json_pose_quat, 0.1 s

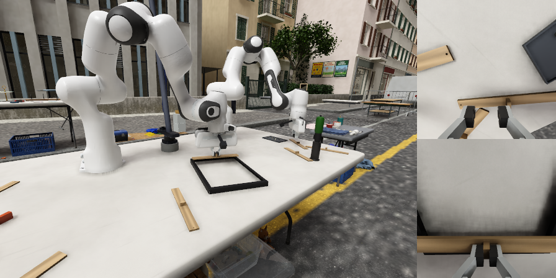R 319 76 51, 0 -1 -100, -38 -93 1, 7. L 382 679 69, 0 -1 -100, -72 70 0, 30. Camera 1008 -523 355, -76 61 -25, 62 78 2
{"right": {"position": [0.319, 0.076, 0.051], "rotation": [0.003, 0.981, -0.193, 0.002], "gripper": 0.007}, "left": {"position": [0.382, 0.679, 0.069], "rotation": [0.003, 0.388, -0.922, 0.003], "gripper": 0.030}}

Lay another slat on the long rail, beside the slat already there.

{"right": {"rotation": [0.002, 0.981, -0.194, 0.001], "gripper": 0.000}, "left": {"position": [0.382, 0.724, 0.062], "rotation": [0.002, 0.424, -0.906, -0.002]}}
